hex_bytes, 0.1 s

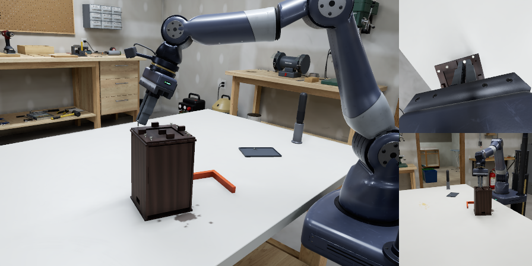R -129 205 779, -35 93 -13, -46 -4 89, 6. Base. Camera 436, 2 29 96, 100 -6 0

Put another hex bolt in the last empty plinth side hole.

7F2800817800800800FFF800800800
